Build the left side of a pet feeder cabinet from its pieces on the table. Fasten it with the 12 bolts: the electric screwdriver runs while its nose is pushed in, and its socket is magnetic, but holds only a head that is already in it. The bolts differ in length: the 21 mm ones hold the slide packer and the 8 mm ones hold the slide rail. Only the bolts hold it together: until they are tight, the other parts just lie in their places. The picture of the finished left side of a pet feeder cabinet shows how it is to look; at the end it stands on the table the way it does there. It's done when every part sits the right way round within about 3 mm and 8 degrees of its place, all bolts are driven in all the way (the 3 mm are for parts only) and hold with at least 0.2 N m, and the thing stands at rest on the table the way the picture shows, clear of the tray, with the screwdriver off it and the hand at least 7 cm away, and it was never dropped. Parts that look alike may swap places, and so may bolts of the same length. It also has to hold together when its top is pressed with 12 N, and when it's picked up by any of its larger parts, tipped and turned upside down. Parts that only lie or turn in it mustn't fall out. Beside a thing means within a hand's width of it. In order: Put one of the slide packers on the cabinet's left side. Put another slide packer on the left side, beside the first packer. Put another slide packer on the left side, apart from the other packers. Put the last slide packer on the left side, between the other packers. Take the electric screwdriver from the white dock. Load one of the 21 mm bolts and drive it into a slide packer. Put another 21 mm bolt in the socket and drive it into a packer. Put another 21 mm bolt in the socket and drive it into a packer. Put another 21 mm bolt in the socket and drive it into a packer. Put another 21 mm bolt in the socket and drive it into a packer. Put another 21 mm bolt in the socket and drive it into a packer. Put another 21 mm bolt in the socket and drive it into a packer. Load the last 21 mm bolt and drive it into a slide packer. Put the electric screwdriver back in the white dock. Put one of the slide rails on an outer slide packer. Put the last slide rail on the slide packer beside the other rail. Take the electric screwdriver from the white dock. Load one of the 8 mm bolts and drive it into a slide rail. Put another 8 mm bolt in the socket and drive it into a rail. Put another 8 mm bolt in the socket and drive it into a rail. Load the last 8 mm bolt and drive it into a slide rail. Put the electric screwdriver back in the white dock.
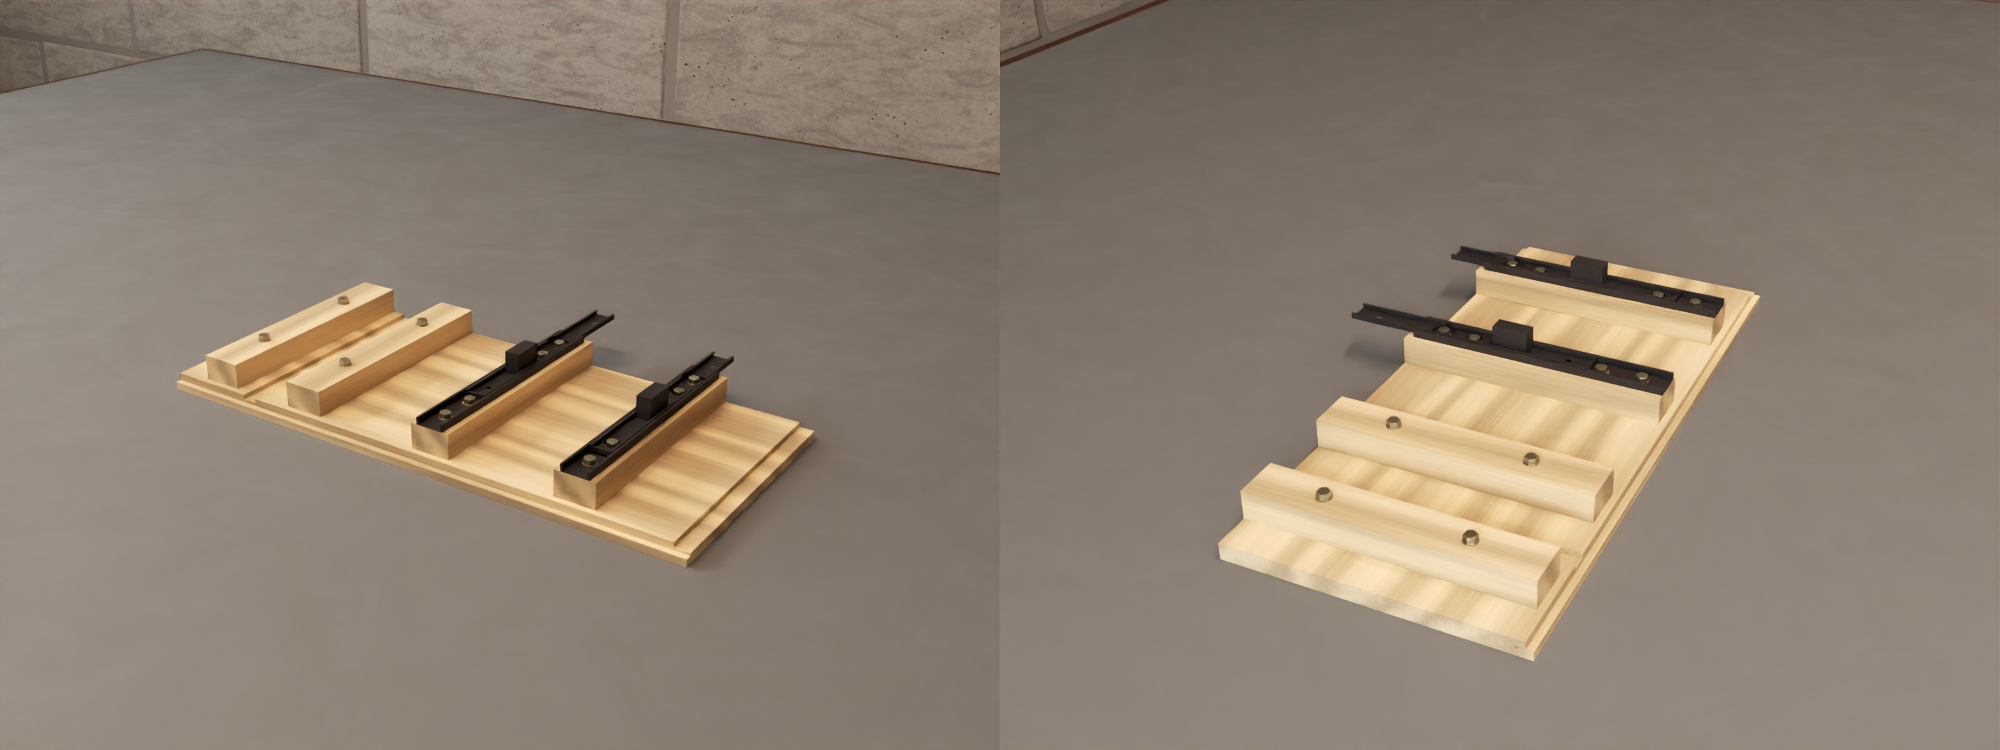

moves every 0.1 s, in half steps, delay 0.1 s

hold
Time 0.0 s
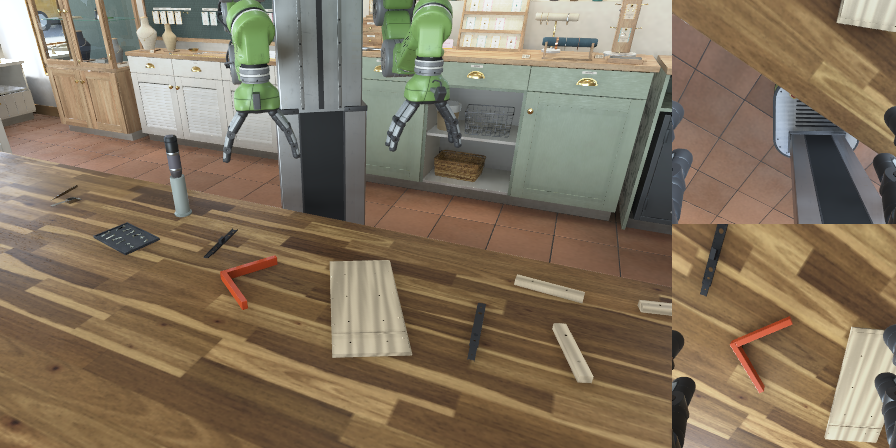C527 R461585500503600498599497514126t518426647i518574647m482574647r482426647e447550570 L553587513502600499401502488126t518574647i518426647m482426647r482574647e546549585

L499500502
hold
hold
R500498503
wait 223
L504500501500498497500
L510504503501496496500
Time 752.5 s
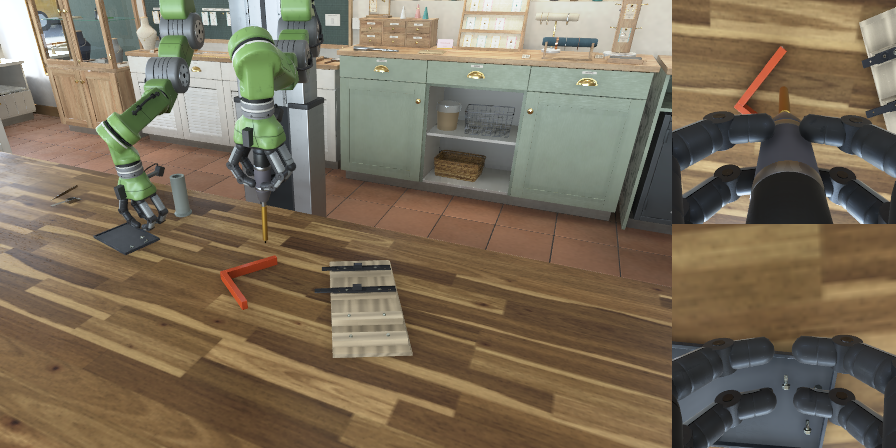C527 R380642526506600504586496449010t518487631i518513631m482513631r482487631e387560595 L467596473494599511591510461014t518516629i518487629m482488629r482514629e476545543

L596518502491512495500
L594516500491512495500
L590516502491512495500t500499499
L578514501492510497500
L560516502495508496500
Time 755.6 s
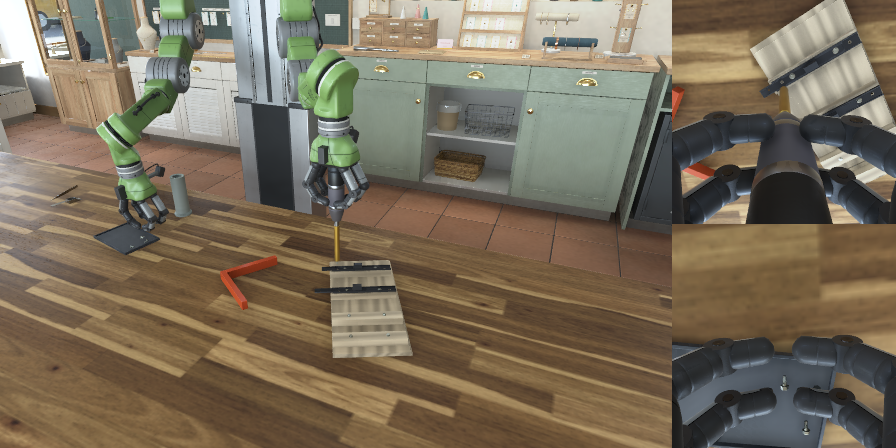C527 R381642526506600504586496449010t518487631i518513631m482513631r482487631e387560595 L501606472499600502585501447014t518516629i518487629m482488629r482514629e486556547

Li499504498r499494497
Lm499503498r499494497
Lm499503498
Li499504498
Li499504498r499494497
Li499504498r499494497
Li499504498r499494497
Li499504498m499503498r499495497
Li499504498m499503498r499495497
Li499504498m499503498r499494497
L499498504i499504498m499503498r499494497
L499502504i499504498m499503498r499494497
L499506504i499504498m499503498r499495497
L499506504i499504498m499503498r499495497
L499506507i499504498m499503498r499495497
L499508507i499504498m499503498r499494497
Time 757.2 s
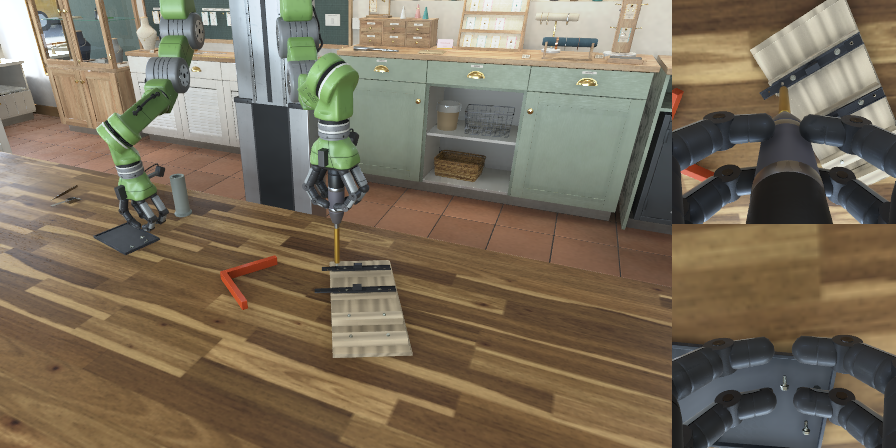C527 R381642526506600504586496449010t518487631i518513631m482513631r482487631e387560595 L501608473499600501585501447014t518516629i518487629m482488629r482514629e486557547

L499506507i499504498m499503498r499495497
L499504504i499504498m499503498r499495497
L499502504i499504498m499503498r499495497
L500502503i499504498m499503498r499495497
L499500502i499504498m499503498r499495497
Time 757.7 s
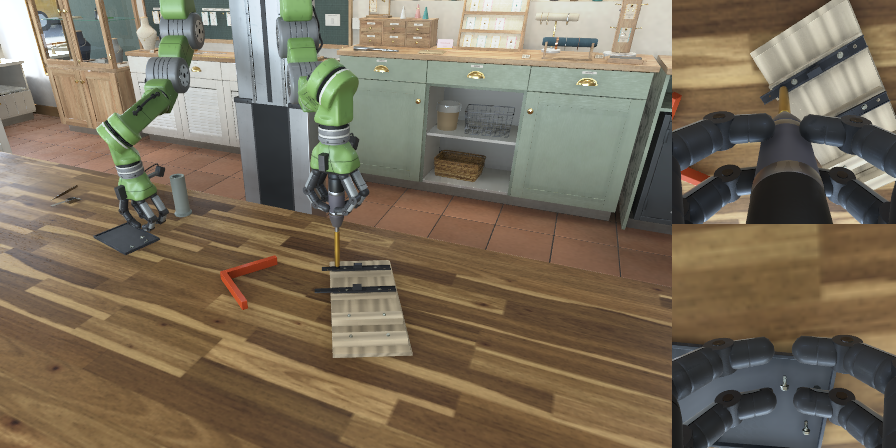C527 R381642526506600504586496449010t518487631i518513631m482513631r482487631e387560595 L501610473500600502585501447014t518516629i518487629m482488629r482514629e486558548

L499500502i499504498m499503498r499495497
L498500503i499504498m499503498r499495497
L499502504i499504498m499503498r499495497
L499502504i499504498m499503498r499495497
L499502504i499504498m499503498r499495497
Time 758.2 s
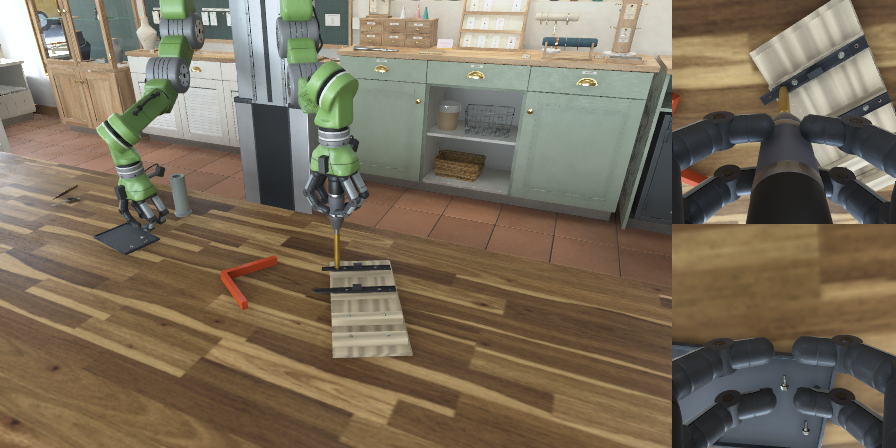C527 R381642526506600504586496449010t518487631i518513631m482513631r482487631e387560595 L501612473499600502585501447014t518516629i518487629m482488629r482514629e486558548

L499504504i499504498m499503498r499495497
L499496502i499504498m499503498r499495497
Li499504498m499503499r499495498
Li499504498m499503499r499494498
Li499504498m499503498r499494497
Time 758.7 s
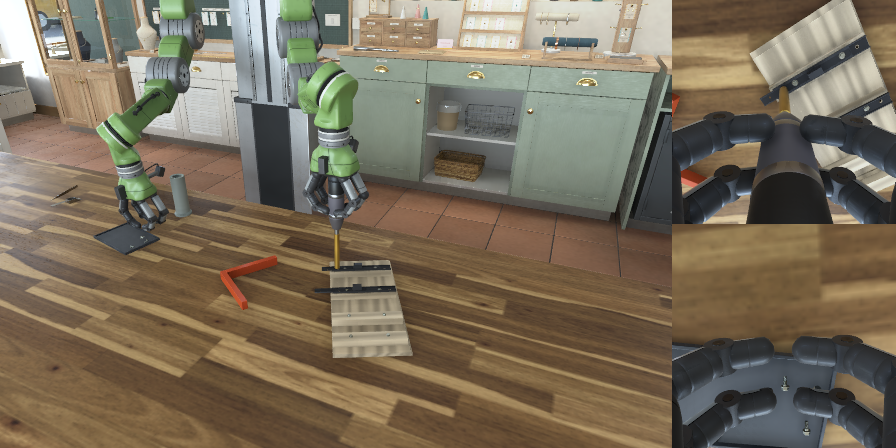C527 R381642526506600504586496449010t518487631i518513631m482513631r482487631e387560595 L501612473499600502585501447014t518516629i518487628m482488629r482514629e486558548

L499496504i499504498m499503498r499494497
Li499504498m499503498r499495497
Lt500498499i499504498m499503498r499494497
L500500503t500497498i499507496m499505497r499492496
L500506503i499507496m499506496r499492495
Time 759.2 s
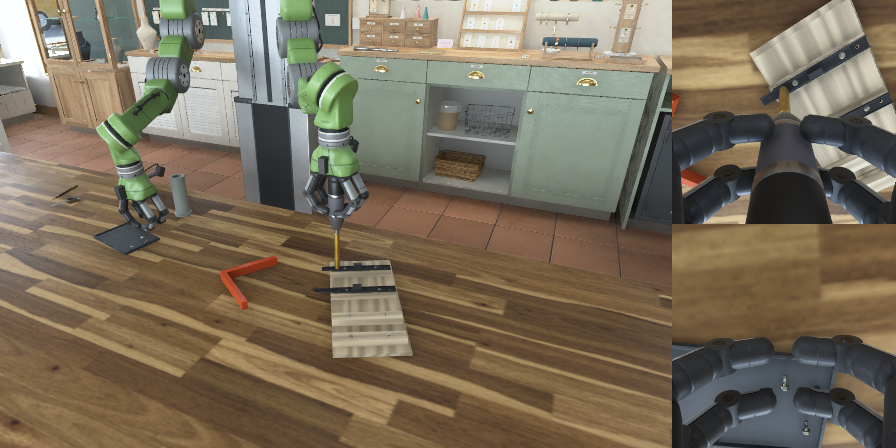C527 R381642526506600504586496449010t518487631i518513631m482513631r482487631e387560595 L501612473499600501585501447014t518516629i518487628m482488629r482514629e486558548

L499512504i499507496m499506496r499492495
Li499507497m499506497r499492496
Li499507497m499506497r499491496
L499508504i499507497m499506497r499491496
L499510504i499507497m499506497r499491496
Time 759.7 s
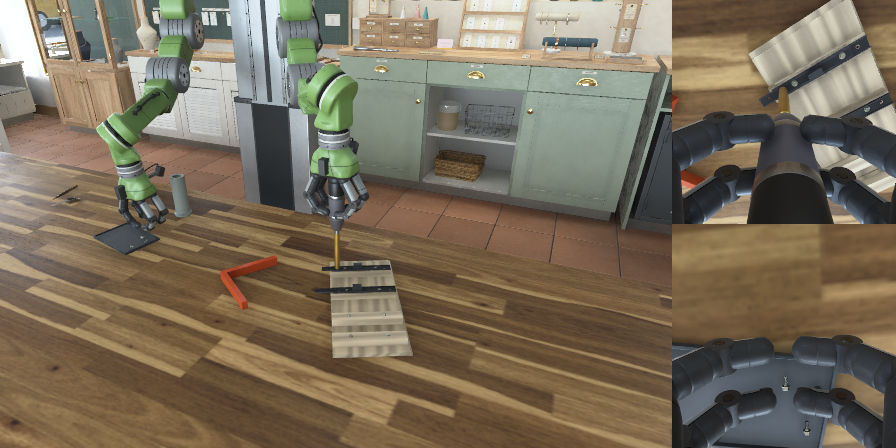C527 R380642526506600504586496449010t518487631i518513631m482513631r482487631e387560595 L501613473500600501585501447014t518516628i518487628m482488628r482514629e485558548

Li499507497m499506497r499491496
L499510504i499507497m499506497r499491496
Li499507497m499506497r499491496
Li499507497m499506497r499491496
L499510504i499507497m499506497r499491496
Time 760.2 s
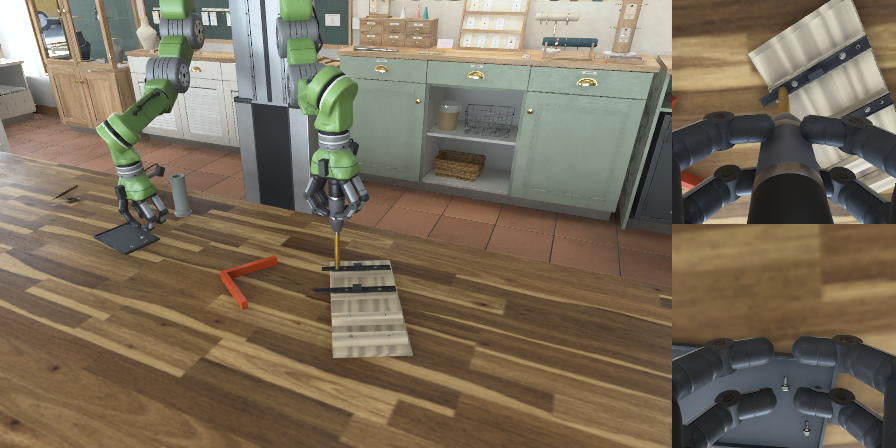C527 R380642526506600504586496449010t518487631i518513631m482513631r482487631e387560595 L501613473500600501585501447014t518516628i518487628m482488628r482514629e486559549

Li499507497m499506497r499491496
L499510504i499507497m499506497r499491496
L499512504i499507497m499506497r499491496
Li499507497m499506497r499491496
Li499507497m499506497r499491496
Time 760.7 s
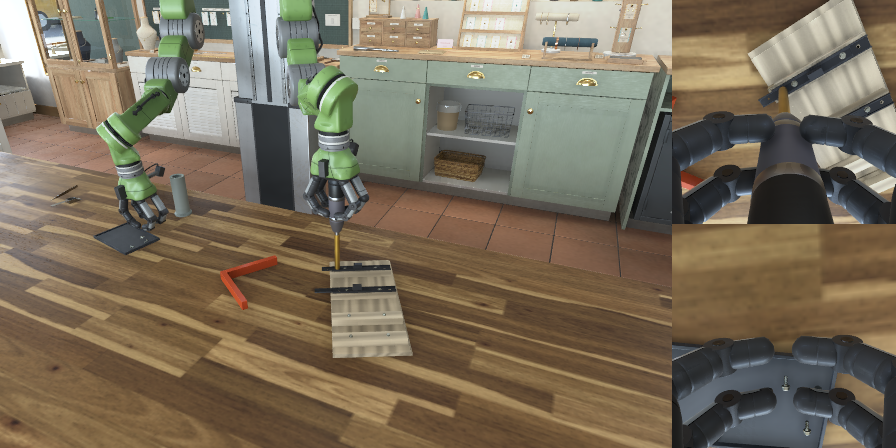C527 R380642526506600504586496449010t518487631i518513631m482513631r482487631e387560595 L501613473500600501585501447014t518516628i518487628m482488628r482514629e486559548

Li499507497m499506497r499491496
Li499507497m499506497r499491496
Li499507497m499506497r499491496
Li499507497m499506497r499491496
R502500501498500499500 Li499507497m499506497r499491496e499484504
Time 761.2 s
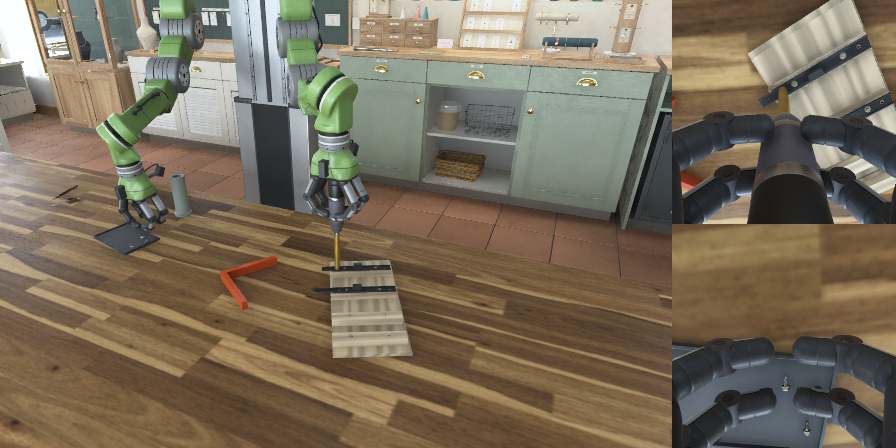C527 R380642526506600504586496449010t518487631i518513631m482513631r482487631e387560595 L501614473500600501585501447014t518516628i518487628m482488628r482514629e486559548

R502508501494502495500e499506512 L498510506i499507497m499506497r499491496
R500514500489506494500 L498512506i499507497m499506497r499491496e499492504
R499524504488506493500 L498514506i499507497m499506497r499491496
R498518499485506493500
R500522503
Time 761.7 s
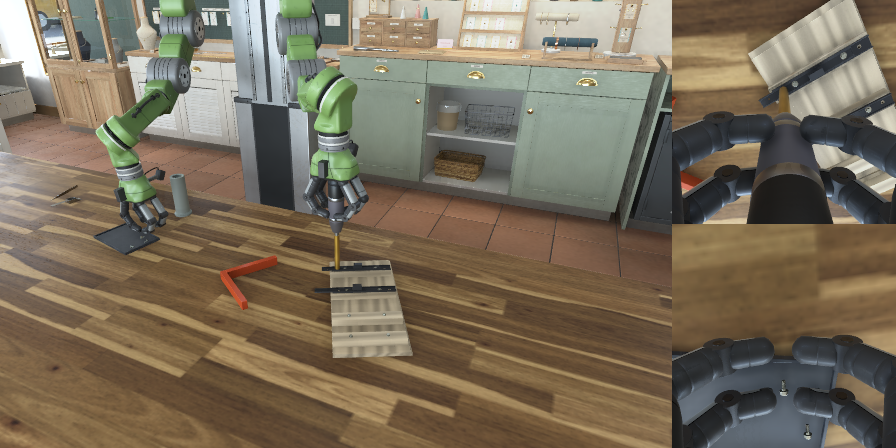C527 R381646526512599495584488447010t518487631i518513631m482513631r482487631e387561599 L501614473500600501585501447014t518516628i518487628m482488628r482514629e485556549

R500514500
R500512500
R500508500
R502504501 L499512504
Lt500497499
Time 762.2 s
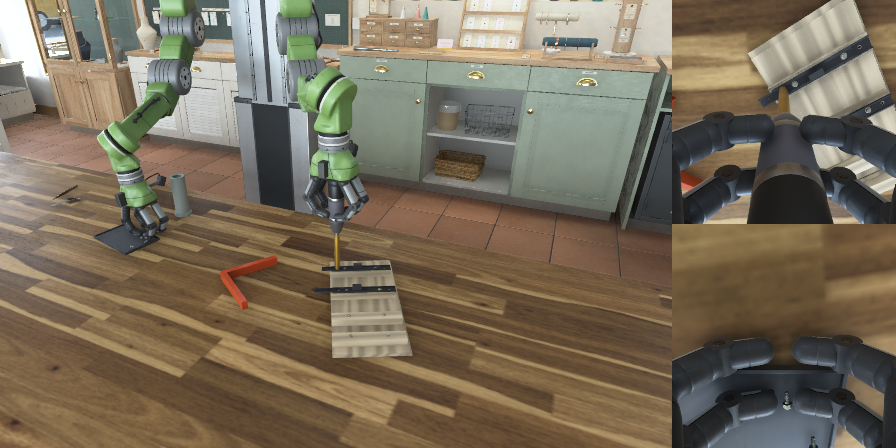C527 R380648526512599493583487447010t518487631i518513631m482513631r482488629e386562599 L501614473500600501585501448014t518516628i518487628m482488628r482514629e485556549

hold
Rt500502500i500498500m500497500r500501502
Rt500502499i500497499m500497499r500501500 L501514506
Rt500504498i500494497m500494497r500504499
Rt500504498i500494497m500494497r500505498
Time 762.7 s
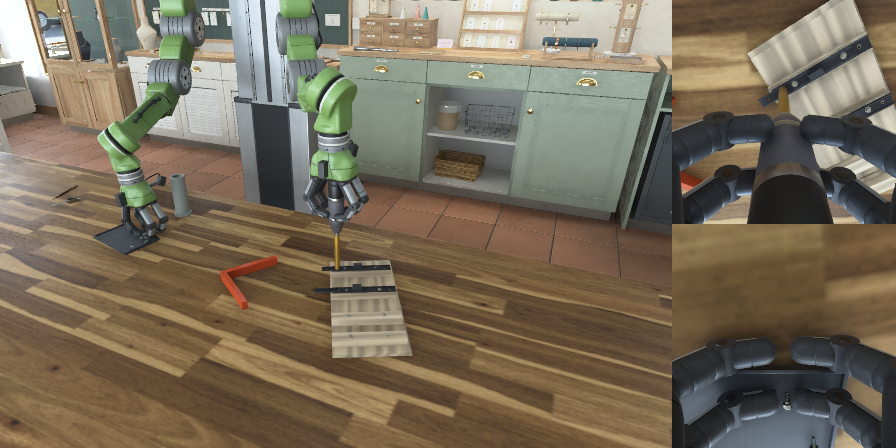C527 R380648526512599493583487447006t518489630i518511630m482511630r482489629e387562599 L501614473500600501585500447014t518516628i518487628m482488628r482514629e485556549

hold
Ri500498500m500499500r500501500
Rt500502500i500498500m500498500r500502500
hold
Rt500503500i500497499m500497499r500503500
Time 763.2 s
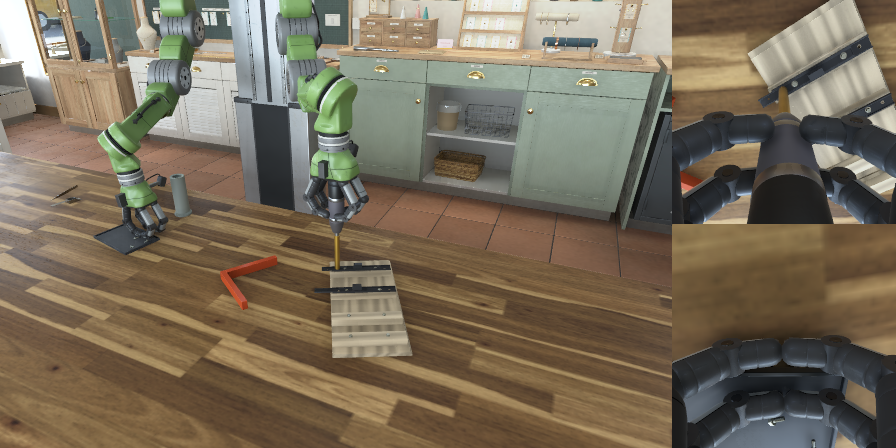C527 R381649526512599494583486447000t518492629i518506629m482507628r482493628e387562599 L501614473500600501585501447014t518516628i518487628m482488628r482514629e485556549

Rt500503499i500496499m500497499r500503499
Rm500497499r500503499
Rt500503499m500496499r500504499
Ri500496498
hold
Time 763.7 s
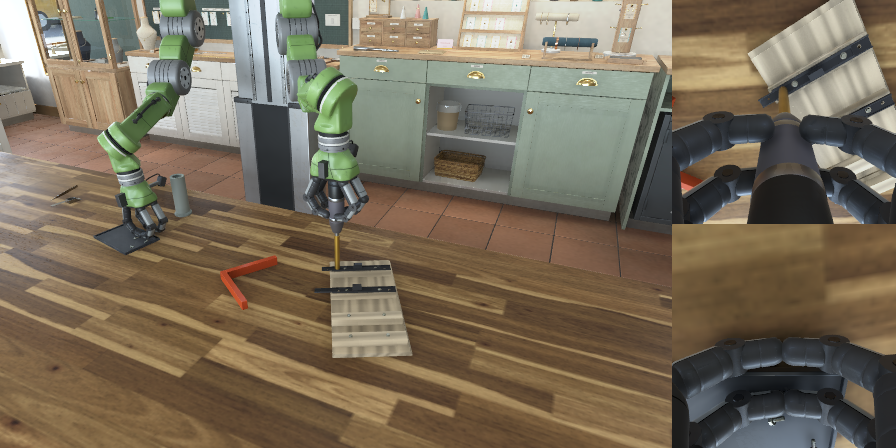C527 R380649526512599493583486447000t518494630i518506629m482506629r482494629e387562599 L501614473500600501585501447014t518516628i518487628m482488628r482514629e485556549

Ri500495498m500496498 Lt500498500i500506498m500504498r500492496
Lt500500501i500503499m500502500r500495498
Lt500501501i500502500m500500501r500496498
Rt500504498 Lt500502501i500501500m500499501r500498499
Lt500502502i500500501m500498502
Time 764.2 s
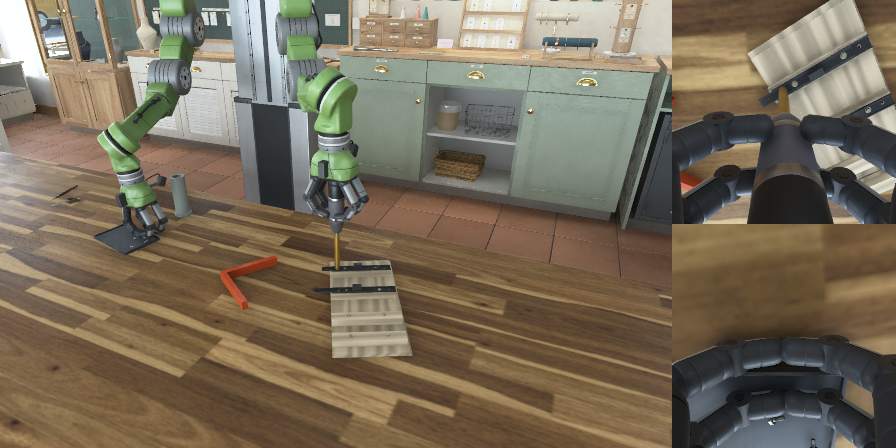C527 R380649526512599493583486447000t518494630i518506630m482506629r482494629e387562599 L501614473500600501585501447014t519516628i518487628m482488628r482515629e485556549

Lt500502502i500499502m500497502r500499500
Rr500504498 Lt500502501i500498502r500500501
hold
L498514506m500499500
Lm500499500
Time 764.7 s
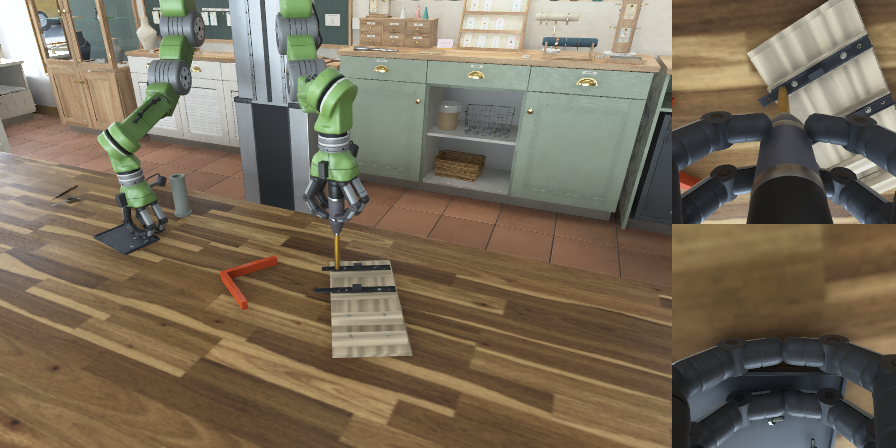C527 R381649526512599493583486447000t518494630i518506630m482506629r482494629e387562599 L501614473500600501585501447018t519519630i518485629m482485630r482515629e485556549

L502500501500500500500t500498500i500502500m500502500r500498500
Lm500502500
Lt500498500
hold
L499504504
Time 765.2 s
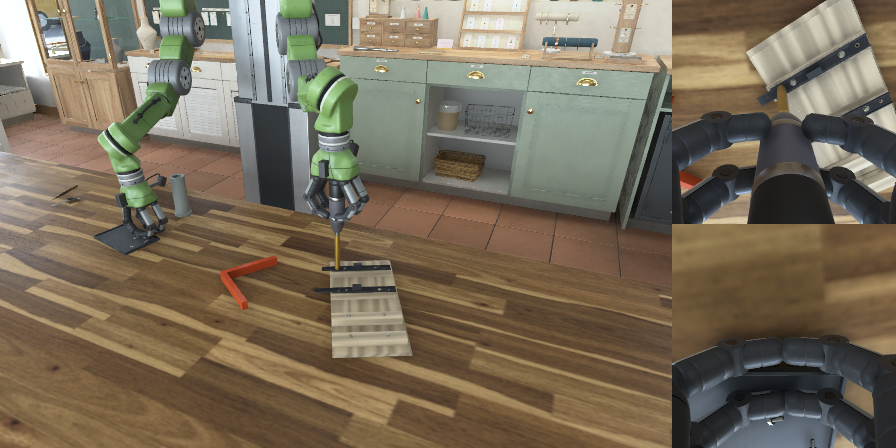C527 R381649526512599494583487447000t518494630i518506630m482506629r482494629e387562599 L501614473500600501585500447016t519517630i518485630m482487630r482514630e485556549

L499502504t500499500i500503499m500501500r500498500
L499506504t500497498i500506497m500504498r500494497
L500510503t500494497i500510495m500508496r500490495
L500512503i500511494m500509495r500489494
Lt500494497m500507496r500490495
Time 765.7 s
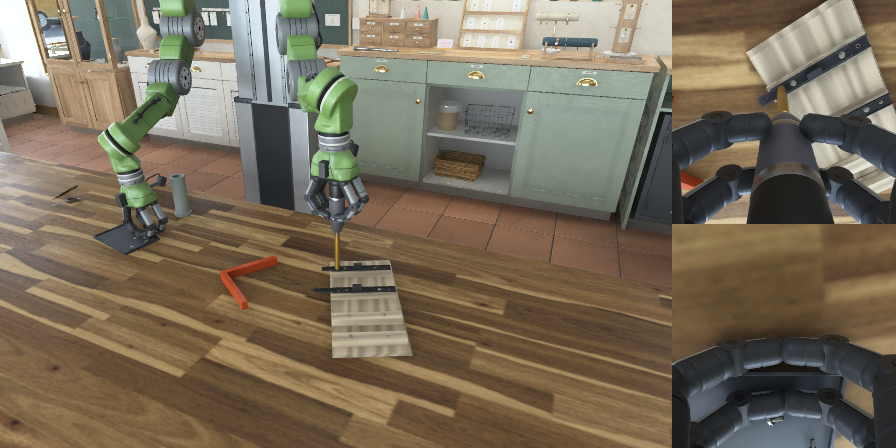C527 R381649526512599494583486447000t518494630i518506630m482506629r482494629e387562599 L501614473500600501585500448015t519516630i518485630m482489629r482512630e485556549

L499510504i500512494
Rm500495498r500504499
hold
hold
hold
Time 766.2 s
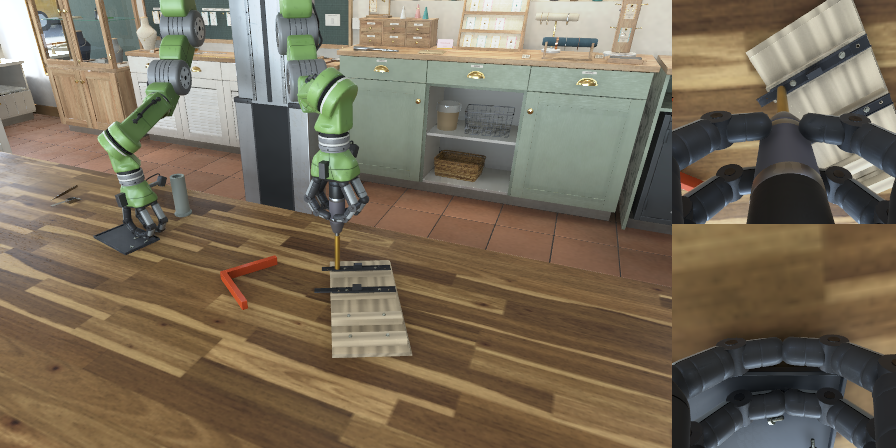C527 R381649526512599493583486447000t518494630i518506630m482506630r482494629e387562599 L501614473500600500585500447015t519516630i518485630m482489629r482512630e485556549

L499510504
L499512504
hold
hold
Rr500504498
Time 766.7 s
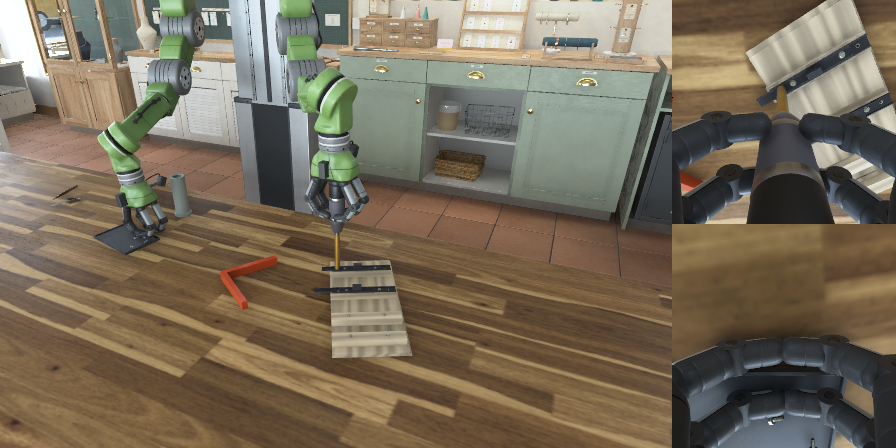C527 R381649526512599493583486447000t518494630i518506630m482506630r482494629e387562599 L501614473500600500585500447015t519516630i518485630m482489629r482512630e485556549

hold
R500498500 L499510504
R502494501 L500506503
R502490501 L506502502501500506500
R500488500 L516500500503500515500
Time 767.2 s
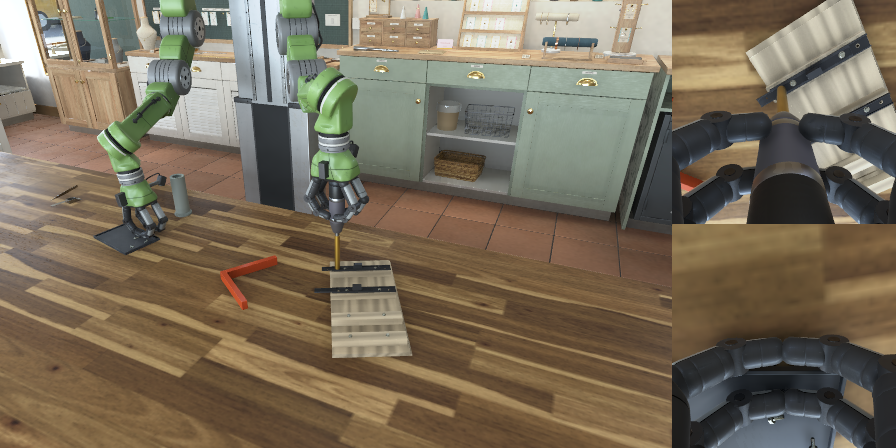C527 R381648526512599494583486447000t518494630i518506630m482506630r482494629e387562599 L501614473499600501585501447015t519516630i518485630m482489629r482512630e486556548

R500484500 L525502497505500522500
R500478503 L531506496507500526500
R500474503 L534508496508500529500
R500470500 L534510496506500531500
R502474501 L534512496506500531500
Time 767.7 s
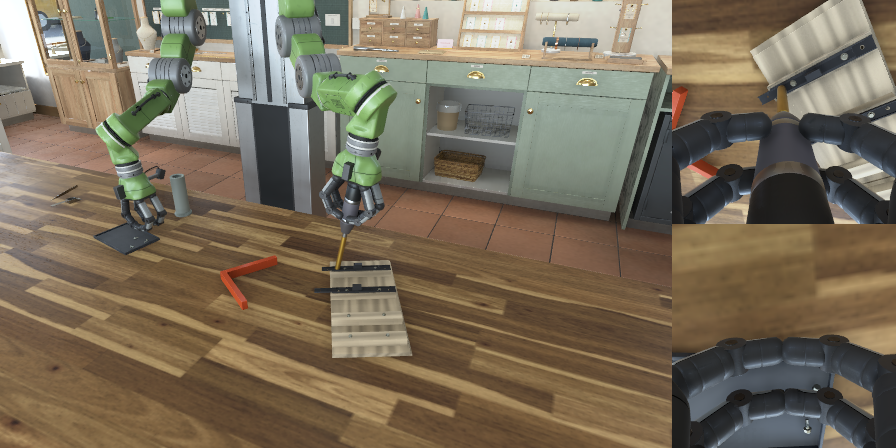C527 R381642526512599493583486446000t518494630i518506630m482506630r482494629e387561601 L508614471476597506582523448015t519516630i518485630m482489629r482512630e495551540

R500482503 L534514496508500529500
L531514496506500528500
R499498502 L527514498504500524500
L521508499504500518500
L512500501
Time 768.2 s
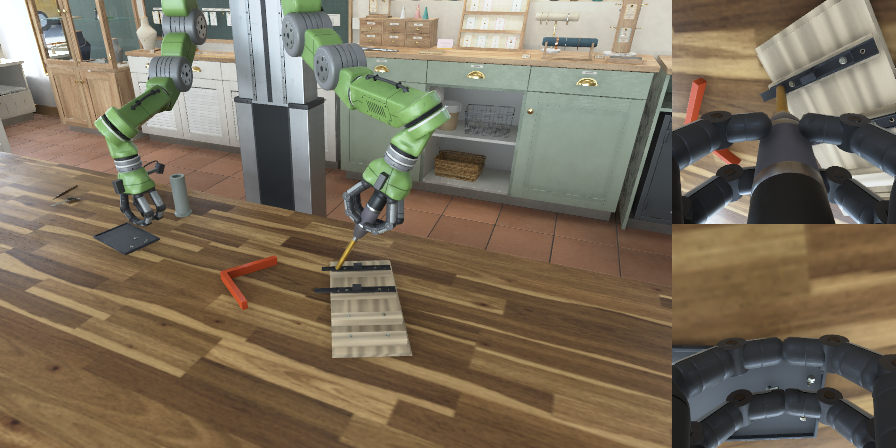C527 R381640526512599494583486447000t518494630i518506630m482506630r482494629e387560601 L514616470456589511575543449015t519516630i518485630m482489629r482512630e505546531

L506492502
L506482502i500512493
L506472502
L504466501
L502472501
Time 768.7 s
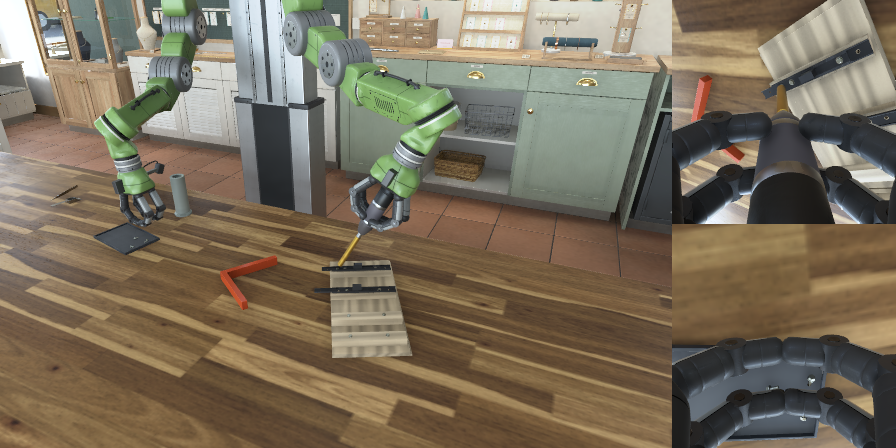C527 R381640526512599494583487447000t518494630i518506630m482506630r482494629e387560601 L517612470454588511574545450015t519516630i518485630m482489629r482512630e508542529

R499500502
hold
L498496503
hold
hold
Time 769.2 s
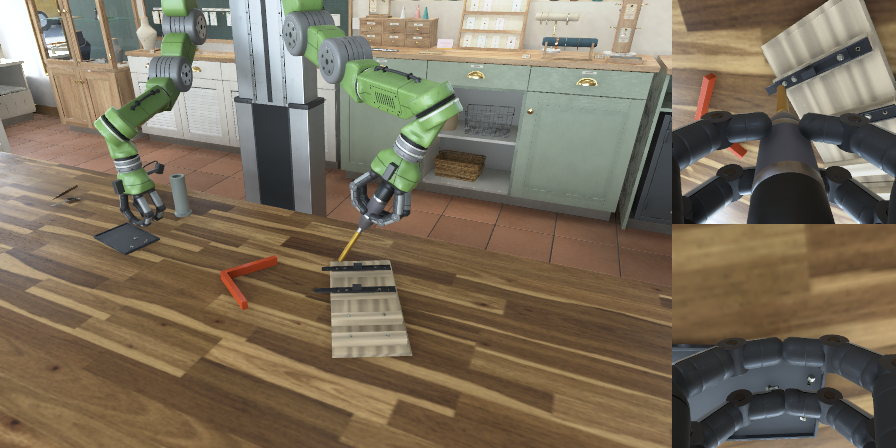C527 R381640526512599494583487447000t518494630i518506630m482506630r482494629e387560601 L516610469454588511574545450015t519516630i518485630m482489629r482512630e508542529

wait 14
Li501513492
hold
hold
hold
hold
hold
hold
hold
Lr501492495
Li501513492r501492495
Li501513492m501506496r501492495
Li501513492m501506496r501492495
Li501513492m501506496r501492495
Li501513492r501492495
Li501513492r501492495
Li501513492r501492495
Li501513492r501492495
Li501513492r501492495
Li501513492r501492495
Li501513492r501492495
Li501513492m501506497
Li501513492m501506497
Li501513492m501506497
Li501513492m501506496r501492495
Li501513492m501506496r501492495
Li501513492m501506497r501492496
Li501513492m501506497r501492496
Li501513492m501506497
Li501513492m501506496r501492495
Li501513492m501506496r501492495
Li501513492m501506496r501492495
Li501513492m501506497
Li501513492m501506497
Li501513492m501506497
Li501513492m501506497
Li501513492m501506497r501492496
Li501513492m501506497r501492496
Li501513491m501506496r501492495
Li501513491m501506496r501491495
Li501513491m501506496r501491495
Li501513491m501506496r501491495
Li501513491m501506496r501492495
Li501513491m501506496r501492495
Li501513491m501506496r501492495
Li501513491m501506496r501492495
Li501513491m501506496r501492495
Li501513491m501506496r501492495
Li501513491m501506496r501492495
Li501513491m501506496r501492495
Li501513491m501506496r501492495
Li501513491m501506496r501492495
Li501513491m501506496r501492495
Li501513491m501506496r501492495
Li501513491m501506496r501492495
Li501513491m501506496r501492495
Li501513491m501506496r501492495
Li501513491m501506496r501492495
Li501513491m501506496r501492495
Li501513491m501506496r501492495
Li501513491m501506496r501492495
Li501513491m501506496r501492495
Li501513491m501506496r501492495
Li501513491m501506497r501492496
Li501513491m501506497r501492496
Li501513491m501506497r501492496
Li501513491m501506496r501492495
Li501513491m501506496r501492495
Li501513491m501506496r501492495
Li501513491m501506497r501492496
Li501513491m501506497r501492496
Li501513491m501506497r501492496
Li501513491m501506497r501492496
Li501513491m501506497r501492496
Li501513491m501506497r501492496
Li501513491m501506497r501492496
Li501513491m501506497r501492496
Li501513491m501506497r501492496
Li501513491m501506497r501492496
Li501513491m501506497r501492496
Li501513490m501506496r501492495
Li501513490m501506496r501492495
Li501513490m501506496r501492495
Li501513491m501506497r501492496
Li501513491m501506497r501492496
Li501513491m501506497r501492496
Li501513490m501506496r501492495
Lt499495497i501513490m501506496r501492495
Li501513490m502506496r502492495
Li501513491m502506497r502492496
Li501513491m502506497r502492496
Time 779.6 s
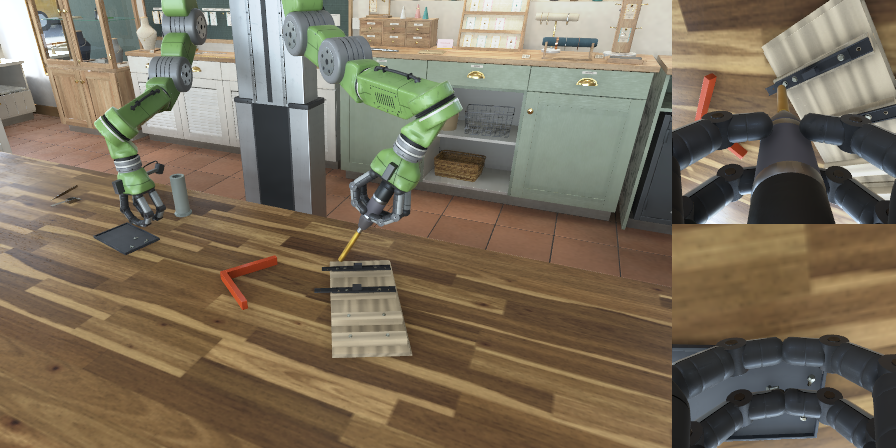C527 R381640526512599494583487447000t518494630i518506630m482506630r482494629e387560601 L517610469454588511574545450015t518516630i518485630m482489629r482512630e508542529

Li501513491m502506497r502492496
Lt500494497i501513491m501506497r502492496
Li501513491m501506497r501492496
Li501513491m501506497r501492496
Li501513491m501506497r501492496
Li501513491m501506497r501492496
Li501513491m501506497r501492496
Li501513491m501506497r501492496
Li501513491m501506497r501492496
Li501513491m501506497r501492496
Li501513491m501506497r501492496
R499498502500502500500t500503498 Li501513491m501506497r501492496
R499500502500510500500t500500499i500499499m500500499r500500499 Li501513491m501506497r501492496
R498500499503520500500t500495500i500505500m500505500r500495501 Li501513491m501506497r501492496
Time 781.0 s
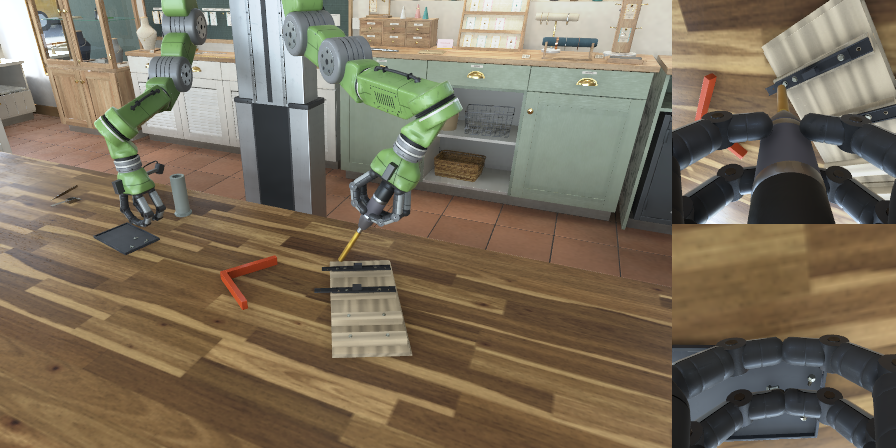C527 R381640525512599493582487444000t518494630i518506630m482506630r482494629e387560601 L517610469454588511574545450015t519516630i518485631m482489630r482512630e508542529

R498502496506534499500t500494501i500507501m500507501r500493502 Li501513491m501506497r501492496
R499502492507544501500r500494501 Li501513491m501506497r501492496
R499502492507550501500 Li501513491m501506497r501492496
R497502490507552501500t500499500 Li501513491m501506497r501492496
R497502490507554501500 Li501513491m501506497r501492496
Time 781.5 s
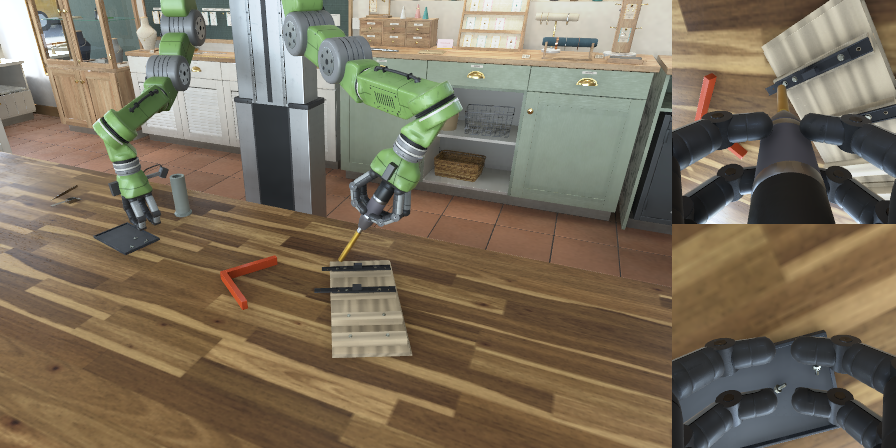C527 R381641524510599495559491420008t518488631i518512631m482512630r482487630e386559598 L517610469454588511574545450015t519516630i518485631m482489630r482512630e508542529

R497502490506554502500 Li501513491m501506497r501492496
R498502493506552502500 Li501513491m501506497r501492496
R499502494504544501500 Li501513491m501506497r501492496
R498502496503532500500 Li501514491m501506497r501492496
R500500497502520501500 Li501514491m501506497r501492496
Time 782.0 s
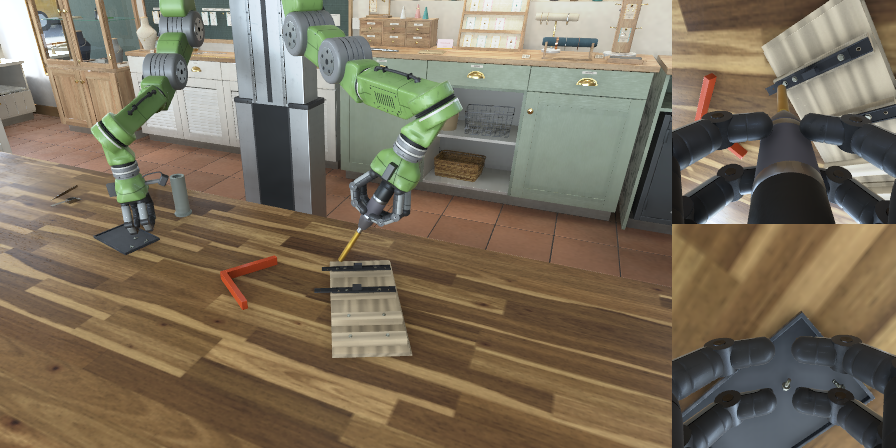C527 R381642521507600498519496402009t518487631i518513631m482513631r482487630e386557593 L517610469454588511574545450015t519516630i518485631m482489630r482512630e508542529

Li501514491m501506497r501492496
R500498503500502500500 Li501513491m501506497r501492496
Li501513491m501505497r501492496
Li501513491m501505497r501492496
Li501513491m501505497r501492496
Li501514490m501505497r501492496
R499500502 Li501514490m501505497r501492496
Li501514490m501505497r501492496
Li501514490m501505497r501492496
Li501514490m501505497r501492496
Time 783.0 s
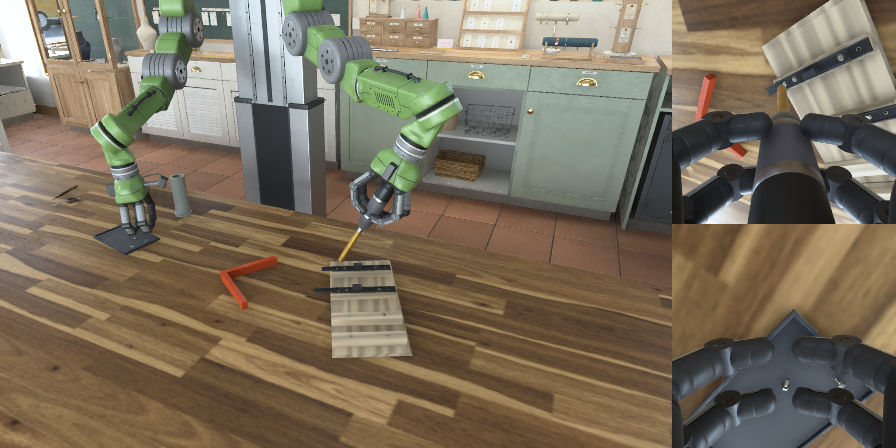C527 R381642521506600498513497401009t518487631i518513631m482513631r482487630e386557592 L517610469454588511574545450015t519516630i518485631m482490630r482512630e508542529

Li501514490m501505497r501492496
Li501514490m501505497r501492496
Li501514490m501505497r501492496
Li501514490m501505497r501492496
Li501514490m501505497r501492496
Li501514490m501505497r501492496
Li501514490m501505497r501492496
Li501514490m501505497r501492496
Li501514490m501505497r501492496
Li501514490m501505497r501492496
Li501514490m501505497r501492496
Li501514490m501505497r501492496
R499498502500506500500 Li501514490m501505497r501492496
R497498500500514500500 Li501514490m501505497r501492496
R497498498500524500500 Li501514490m501505497r501492496
R497500495498532499500 Li501514490m501505497r501492496
R497500495498532499500 Li501514490m501505497r501492496
R497500498500524500500 Li501514490m501505497r501492496
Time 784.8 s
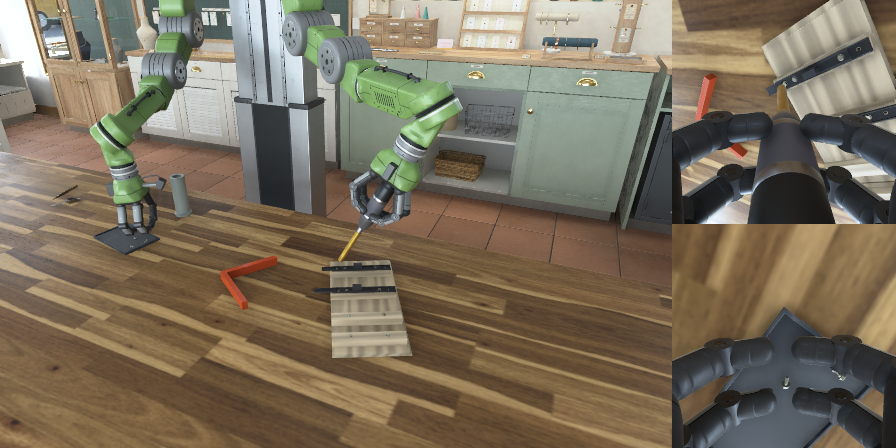C527 R381642519506600497498497400009t518487631i518513631m482513631r482487630e386556592 L517610469454588511574545450015t519516630i518485631m482490630r482512630e508542529

R498498499500514500500 Li501514490m501505497r501492496
Li501514490m501505497r501492496
R499498502 Li501514490m501505497r501492496
Li501514490m501505497r501492496
Li501514490m501505497r501492496
Li501514490m501505497r501492496
Li501514490m501505497r501492496
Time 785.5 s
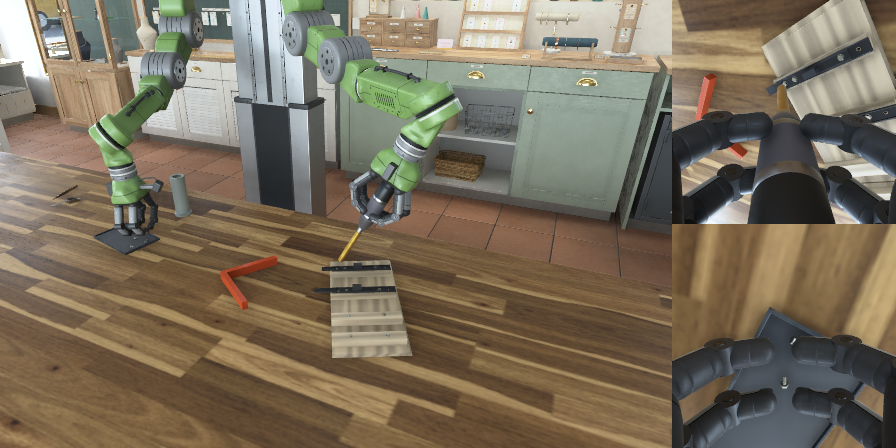C527 R380642519506600496486497401009t518487631i518513631m482513631r482487630e386556592 L517610469454588511574545450015t519516630i518485631m482490630r482512630e508542529

Li501514490m501505497r501492496
Li501514490m501505497r501492496
Li501514490m501505497r501492496
Li501514490m501505497r501492496
Li501514490m501505497r501492496
Li501514490m501505497r501492496
Li501514490m501505497r501492496
Li501514490m501505497r501492496
Li501514490m501505497r501492496
Li501514490m501505497r501492496
Li501514490m501505497r501492496
Li501514490m501505497r501492496
Li501514490m501505497r501492496
Li501514490m501505497r501492496
Li501514490m501505497r501492496
Li501514490m501505497r501492496
Li501514490m501505497r501492496
Li501514490m501505497r501492496
R498502503500500497500 Li501514490m501505497r501492496
R500508503498500493500 Li501514490m501505497r501492496
R500516503497500490500 Li501514490m501505497r501492496
R500520503499498489500 Li501514490m501505497r501492496
R499520502499498489500 Li501514490m501505497r501492496
R500518503 Li501514490m501505497r501492496
